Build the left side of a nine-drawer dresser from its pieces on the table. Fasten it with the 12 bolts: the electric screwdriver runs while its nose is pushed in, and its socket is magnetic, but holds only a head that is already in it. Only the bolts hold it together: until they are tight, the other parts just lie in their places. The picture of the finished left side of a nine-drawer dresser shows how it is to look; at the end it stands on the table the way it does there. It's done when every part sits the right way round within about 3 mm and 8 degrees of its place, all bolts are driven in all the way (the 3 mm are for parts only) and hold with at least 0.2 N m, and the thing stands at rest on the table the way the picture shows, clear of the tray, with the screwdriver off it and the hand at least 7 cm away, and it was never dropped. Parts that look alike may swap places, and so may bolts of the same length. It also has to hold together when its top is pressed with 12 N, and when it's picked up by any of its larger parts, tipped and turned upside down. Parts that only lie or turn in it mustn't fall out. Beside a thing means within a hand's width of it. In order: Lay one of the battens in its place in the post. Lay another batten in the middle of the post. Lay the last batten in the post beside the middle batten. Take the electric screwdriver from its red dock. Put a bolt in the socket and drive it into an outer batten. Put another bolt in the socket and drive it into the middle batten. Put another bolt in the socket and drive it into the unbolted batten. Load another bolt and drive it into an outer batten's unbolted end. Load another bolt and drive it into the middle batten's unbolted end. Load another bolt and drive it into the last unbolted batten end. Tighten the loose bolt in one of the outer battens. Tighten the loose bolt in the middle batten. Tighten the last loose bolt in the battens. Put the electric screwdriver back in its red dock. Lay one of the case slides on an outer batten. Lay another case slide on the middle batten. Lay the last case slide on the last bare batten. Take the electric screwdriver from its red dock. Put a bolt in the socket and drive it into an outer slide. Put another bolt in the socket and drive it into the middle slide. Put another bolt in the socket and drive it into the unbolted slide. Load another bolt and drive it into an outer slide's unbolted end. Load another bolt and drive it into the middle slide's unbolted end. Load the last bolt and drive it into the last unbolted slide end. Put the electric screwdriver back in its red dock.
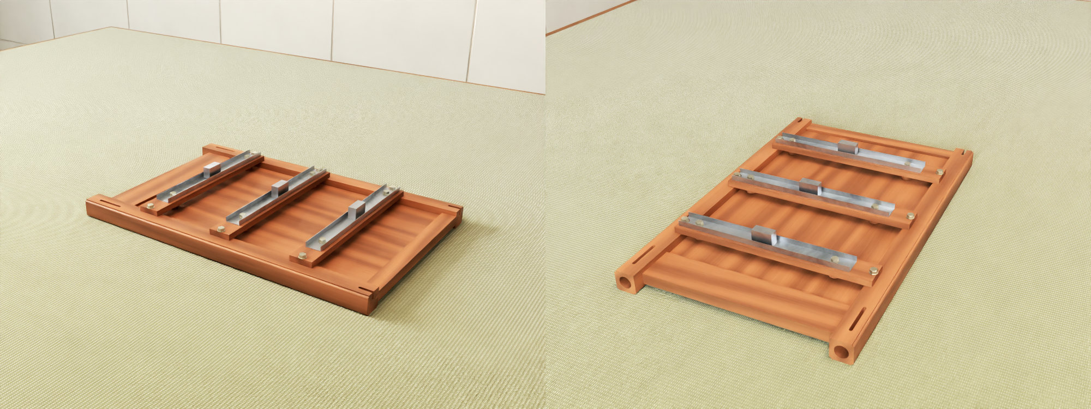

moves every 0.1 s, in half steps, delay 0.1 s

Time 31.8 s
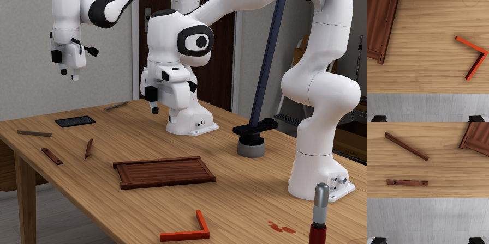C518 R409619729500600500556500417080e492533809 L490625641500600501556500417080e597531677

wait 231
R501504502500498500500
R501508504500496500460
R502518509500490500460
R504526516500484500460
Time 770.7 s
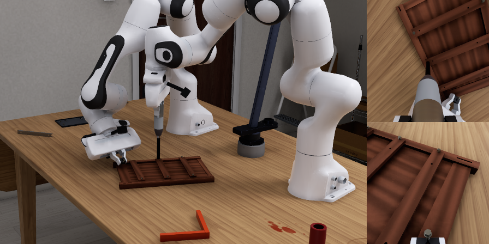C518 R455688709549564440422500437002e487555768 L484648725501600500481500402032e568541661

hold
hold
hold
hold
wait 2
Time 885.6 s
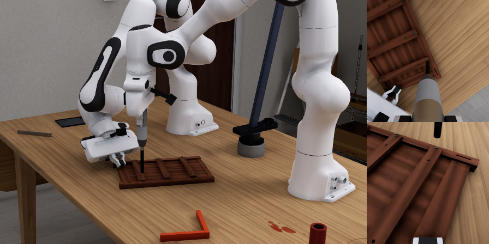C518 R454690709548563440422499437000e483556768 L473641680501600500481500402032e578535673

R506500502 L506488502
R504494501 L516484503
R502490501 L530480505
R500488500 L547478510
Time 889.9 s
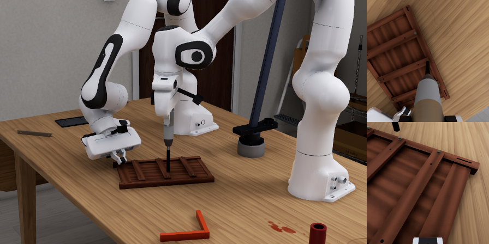C518 R455688710548564440422500437000e484554770 L493643684501600500481500402032e595531677

L500510500
L500506500
L498502499
L500500500
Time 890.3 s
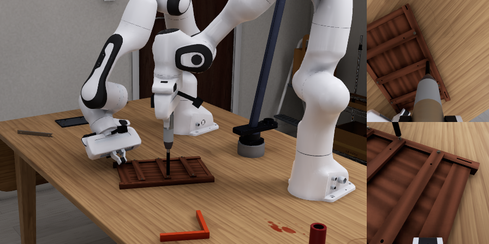C518 R455688710548564440422500437000e484554770 L493645684501600500481500402032e593532677

L500500500
hold
hold
hold
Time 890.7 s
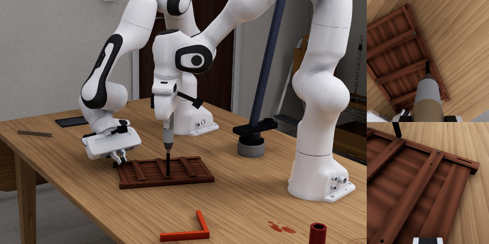C518 R455688710548564440422500437000e484554770 L493645684501600500481500402032e593532677

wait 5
L500500500
L500502500
L500504500
hold
hold
hold
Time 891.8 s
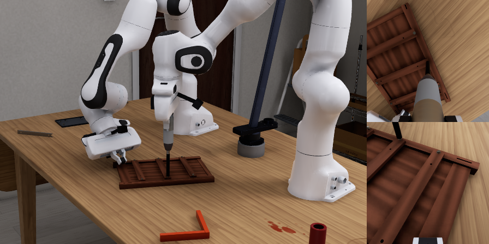C518 R455688710548564440422500437000e484554770 L493646684501600500481500402032e593532677

hold
hold
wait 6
L500500500
hold
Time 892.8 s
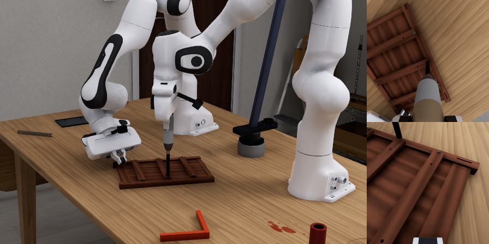C518 R455688710548564440422500437000e484554770 L493646684501600500481500402032e593532677

hold
L500500500
hold
hold
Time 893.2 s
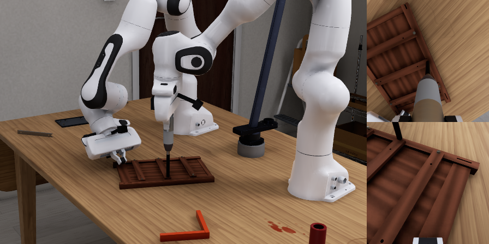C518 R455688710548564440422500437000e484554770 L493646684501600500481500402032e592532677

hold
hold
hold
hold
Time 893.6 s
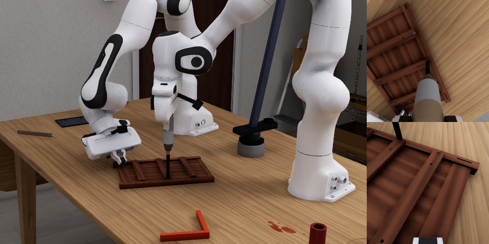C518 R455688710548564440422500437000e484554770 L493646684501600500481500402032e592532677

hold
hold
hold
hold
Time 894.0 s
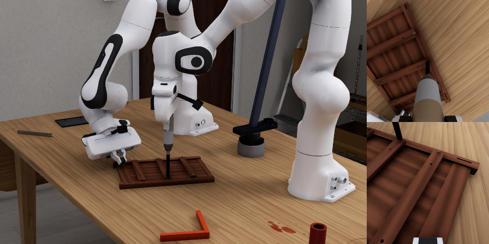C518 R455688710548564440422500437000e484554770 L493646684501600500481500402032e592532677

L500500500
L502502501
L504506501
L504508499
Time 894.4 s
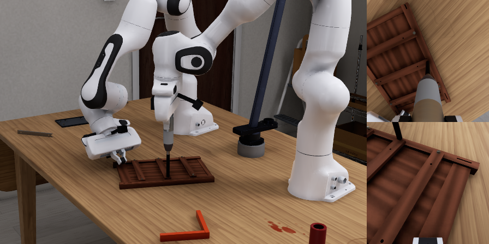C518 R455688710548564440422500437000e484554770 L493647684501600500481500402032e593532677

L504510499
L502510499
L502510501
L502510501
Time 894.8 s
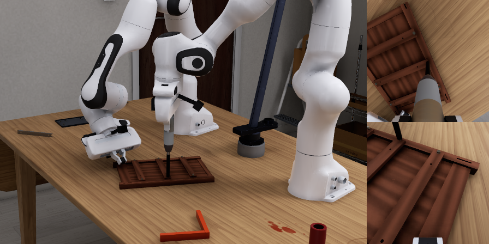C518 R455688710548564440422500437000e484554770 L493647684501600500481500402032e592532677

hold
hold
hold
hold
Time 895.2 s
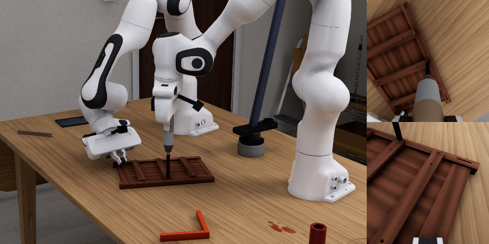C518 R455688710548564440422500437000e484554770 L493647684501600500481500402032e592532677

hold
hold
hold
hold
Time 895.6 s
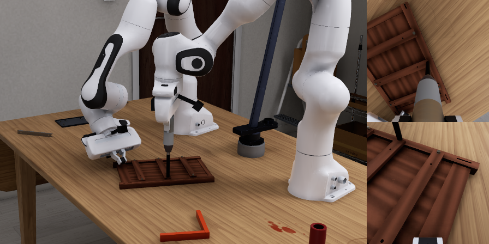C518 R455688710548564440422500437000e484554770 L493647684501600500481500402032e592532677

hold
hold
hold
hold
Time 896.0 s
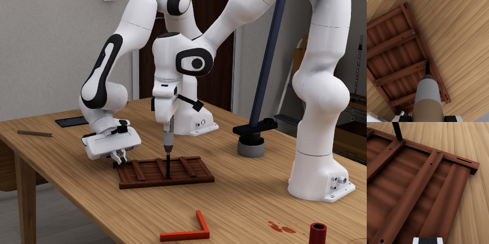C518 R455688710548564440422500437000e484554770 L493647684501600500481500402032e592532677

hold
hold
hold
hold
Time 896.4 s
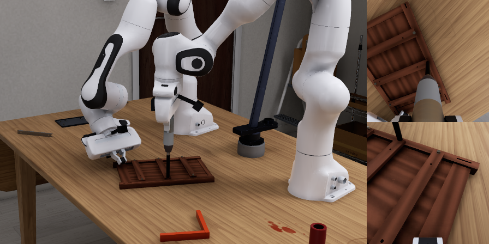C518 R455688710548564440422500437000e484554770 L493648684501600500482500402032e592532677

hold
hold
hold
hold
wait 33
